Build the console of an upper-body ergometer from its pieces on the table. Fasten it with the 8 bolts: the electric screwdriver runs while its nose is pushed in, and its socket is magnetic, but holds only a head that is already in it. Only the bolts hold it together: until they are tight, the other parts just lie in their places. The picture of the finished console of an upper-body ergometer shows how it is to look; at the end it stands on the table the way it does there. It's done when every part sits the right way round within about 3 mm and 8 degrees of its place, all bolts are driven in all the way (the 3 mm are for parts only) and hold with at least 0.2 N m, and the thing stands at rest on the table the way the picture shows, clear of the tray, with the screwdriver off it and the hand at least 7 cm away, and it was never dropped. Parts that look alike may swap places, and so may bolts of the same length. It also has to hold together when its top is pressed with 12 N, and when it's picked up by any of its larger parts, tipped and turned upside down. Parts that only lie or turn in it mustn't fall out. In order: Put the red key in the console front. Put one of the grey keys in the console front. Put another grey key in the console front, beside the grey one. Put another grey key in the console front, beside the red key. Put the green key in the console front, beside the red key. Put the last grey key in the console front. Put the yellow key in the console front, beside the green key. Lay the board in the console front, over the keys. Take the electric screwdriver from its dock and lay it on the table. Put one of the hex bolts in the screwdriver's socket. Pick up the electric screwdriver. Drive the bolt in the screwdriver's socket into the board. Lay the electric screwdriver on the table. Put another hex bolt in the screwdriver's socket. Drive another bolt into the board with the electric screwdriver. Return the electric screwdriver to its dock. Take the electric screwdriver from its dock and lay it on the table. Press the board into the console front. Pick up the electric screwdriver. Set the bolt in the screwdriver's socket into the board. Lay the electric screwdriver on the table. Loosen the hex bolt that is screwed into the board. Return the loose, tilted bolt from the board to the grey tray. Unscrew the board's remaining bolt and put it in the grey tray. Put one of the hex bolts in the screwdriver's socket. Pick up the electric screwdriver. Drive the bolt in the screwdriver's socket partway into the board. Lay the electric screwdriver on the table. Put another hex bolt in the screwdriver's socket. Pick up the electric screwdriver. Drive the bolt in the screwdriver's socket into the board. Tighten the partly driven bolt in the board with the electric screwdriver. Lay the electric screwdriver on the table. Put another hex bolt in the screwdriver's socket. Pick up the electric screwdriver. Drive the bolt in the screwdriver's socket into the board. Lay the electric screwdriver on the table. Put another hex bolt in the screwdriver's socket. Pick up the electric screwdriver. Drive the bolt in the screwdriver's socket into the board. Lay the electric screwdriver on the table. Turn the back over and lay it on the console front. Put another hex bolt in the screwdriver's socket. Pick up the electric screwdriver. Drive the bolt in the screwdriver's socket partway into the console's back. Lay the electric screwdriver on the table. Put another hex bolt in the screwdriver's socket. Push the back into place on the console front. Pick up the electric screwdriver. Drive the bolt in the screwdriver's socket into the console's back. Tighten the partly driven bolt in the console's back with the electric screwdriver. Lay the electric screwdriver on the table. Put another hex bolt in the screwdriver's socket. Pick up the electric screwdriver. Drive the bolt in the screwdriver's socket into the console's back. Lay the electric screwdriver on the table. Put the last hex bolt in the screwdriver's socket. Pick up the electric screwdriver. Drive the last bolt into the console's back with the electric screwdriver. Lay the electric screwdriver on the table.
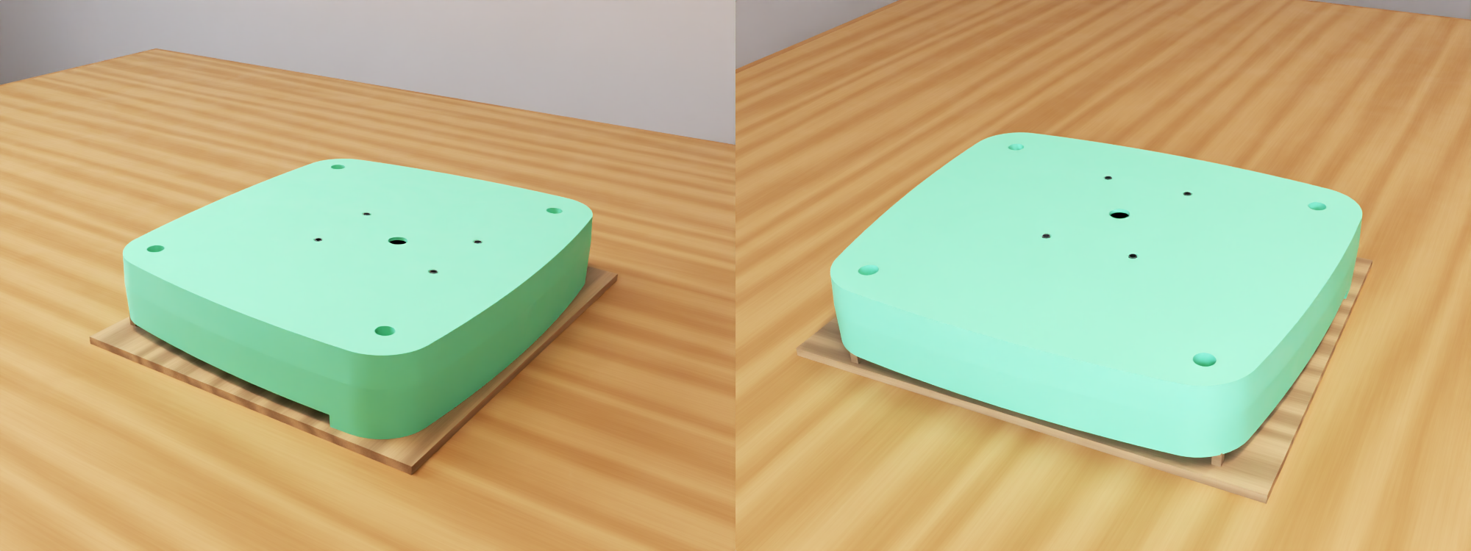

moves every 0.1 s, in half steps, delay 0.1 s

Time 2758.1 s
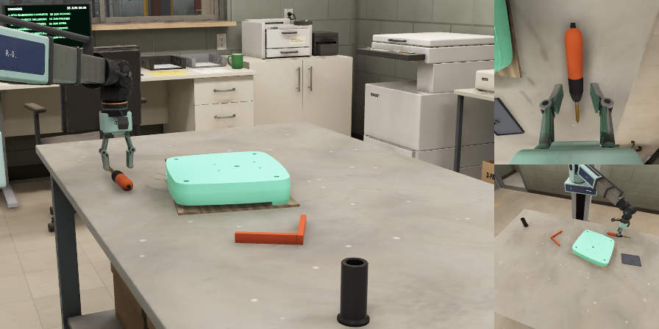C513 R417607692499600498409498458048e408543670

hold
R500500500500500500484
hold
hold
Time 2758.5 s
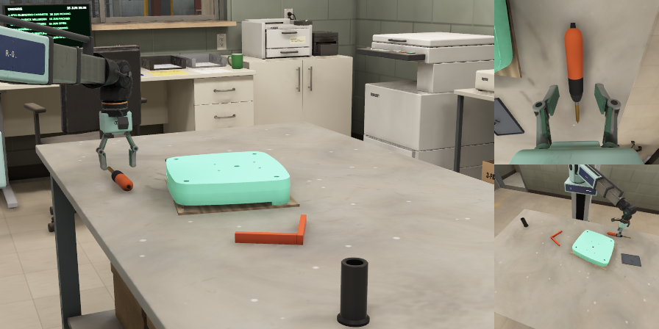C513 R417607692499600498409498458060e408543670

hold
hold
R500502500
R501516502
R501532504
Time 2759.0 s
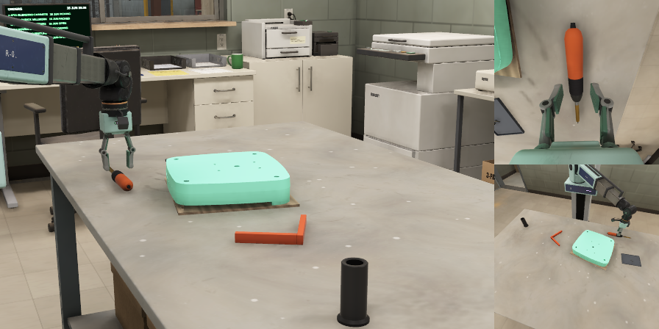C513 R417607692499600498409498458048e408543670

R501544504
R501546502
R500534500
hold
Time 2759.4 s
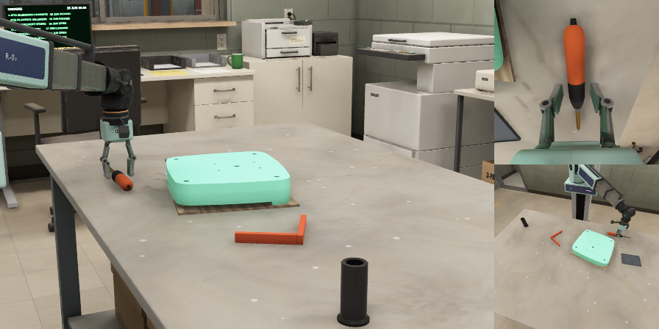C513 R417613692499600498409498458048e408549671

hold
R500500500500502500460
R500500500500502500460
R500500500500500500460
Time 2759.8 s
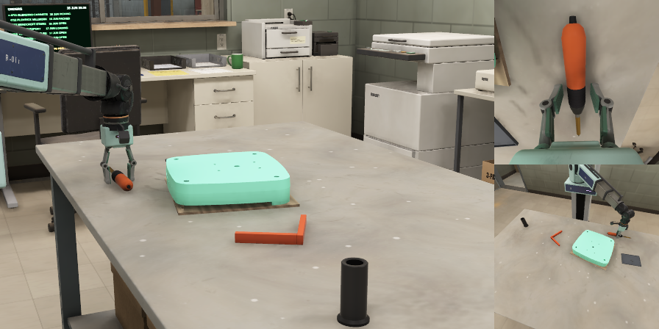C513 R417615692499600498409498458048e408551671

hold
R500500500500500500490
R503500501500500500490
R503500501500500500490
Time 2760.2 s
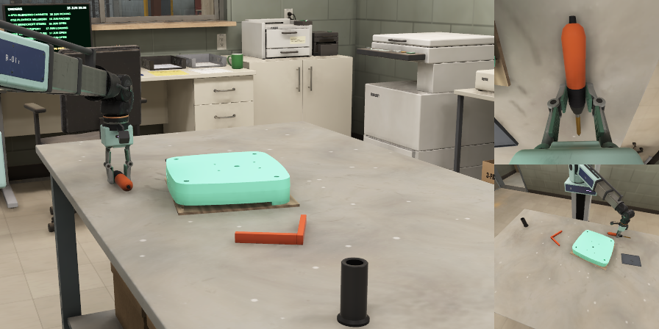C513 R417615692499600498409498459030e409551671

hold
R500500500
R500500500
hold
hold
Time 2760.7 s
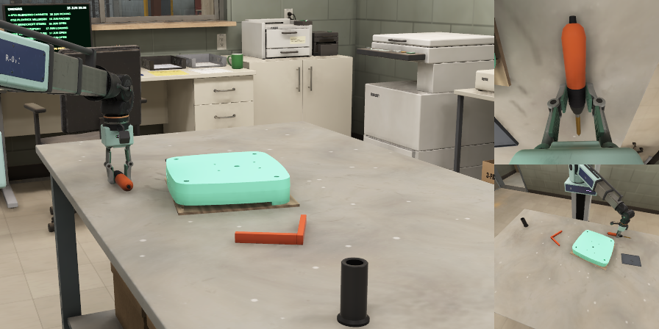C513 R417615692499600498409498459030e409551671

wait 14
R500490500
R500474500
R507452502497500497500
R520432503491498493500
R547426505481494484500
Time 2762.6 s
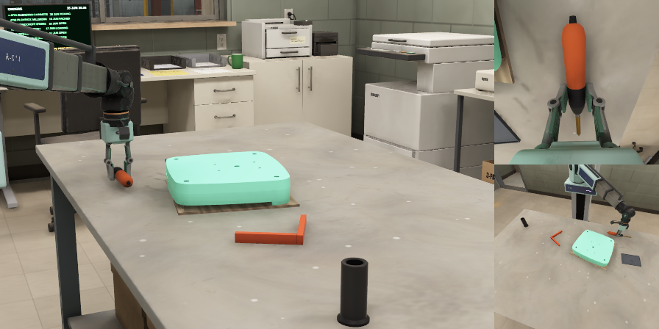C513 R417612692499600498409498459029e409547671

R576428509469490476500
R599434513460488468500
R613438514454486464500
R617438514451486461500
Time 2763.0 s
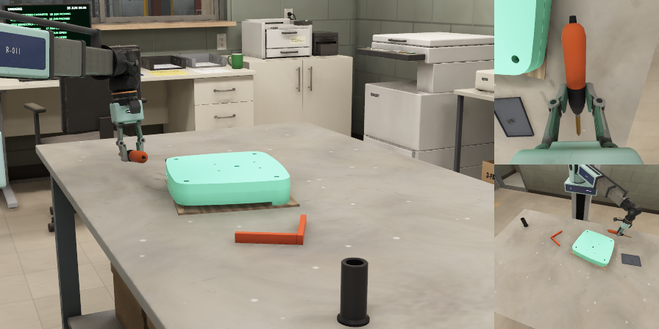C513 R428600693512598483411503454029e412538680

R617438514451484461500
R617440514451484461500
R615438515451484461500
R615438513451484461500
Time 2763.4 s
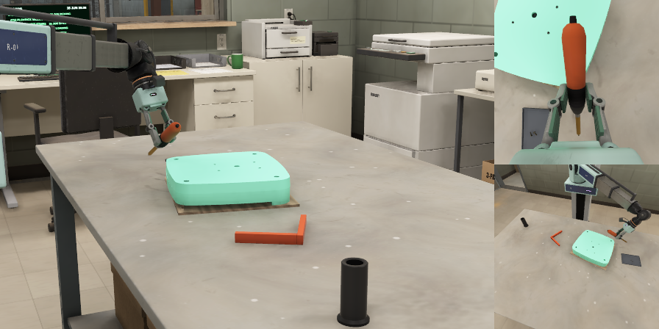C513 R447590695532587462416507445029e419537696

R613436514450484459500
R613434514450484459500
R614434516452484461500
R614436516452484461500
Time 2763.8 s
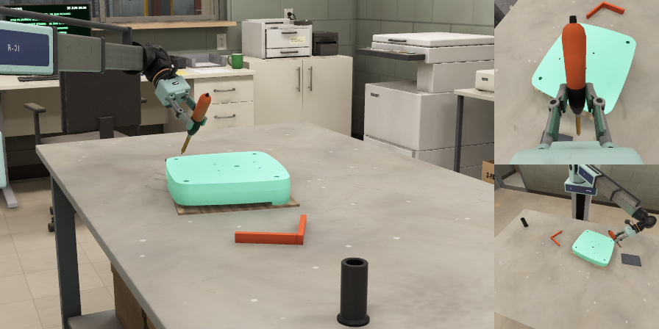C513 R469577698557559442425508434029e426540708

R614436516451484461500
R612436517451484461500
R610438517451484461500
R595456517459486467500
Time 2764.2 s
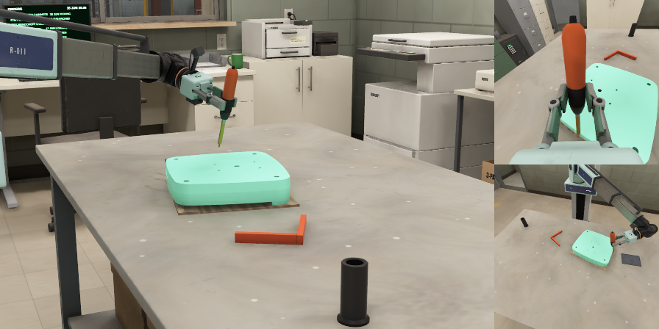C513 R489566700572527436433504426029e436546715

R570484514468488474500
R544510509479492485500
R523528504
R509528501
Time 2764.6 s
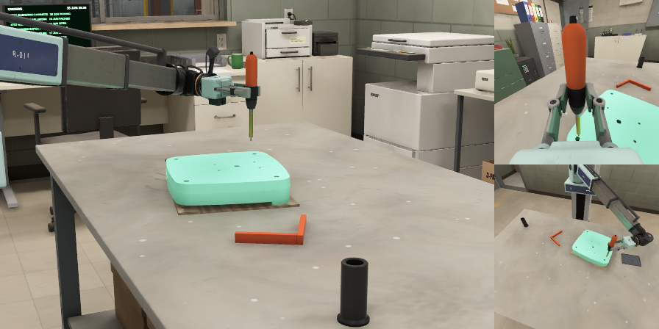C513 R503561703579501438438499421029e445555717

R503518501499500498500
R500506500
hold
hold
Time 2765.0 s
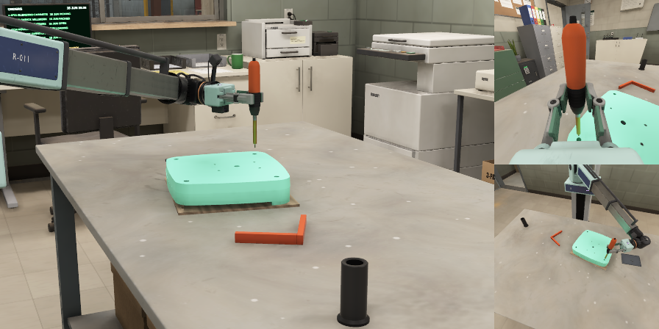C513 R504564703579499439439499421029e446560717

hold
hold
hold
hold
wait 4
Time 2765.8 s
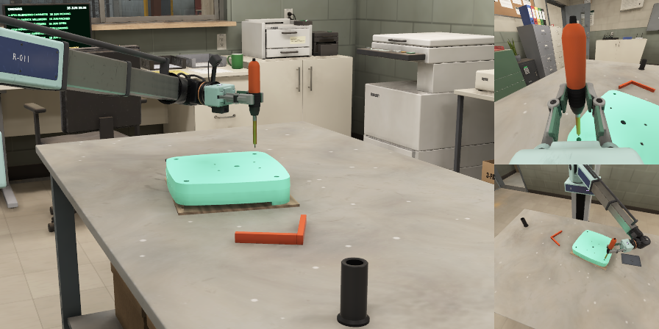C513 R504564703579499439439499421029e446560717

hold
hold
hold
hold
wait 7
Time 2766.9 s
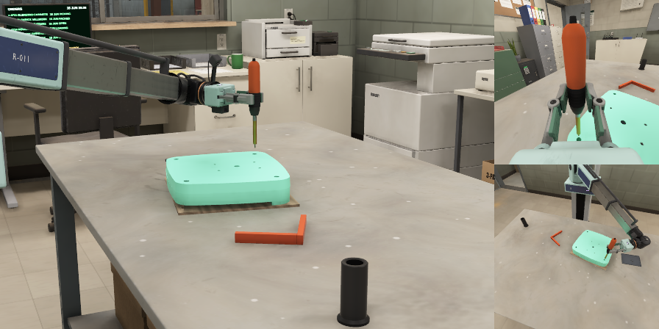C513 R504564703579499439439499421029e446560717

hold
hold
hold
hold
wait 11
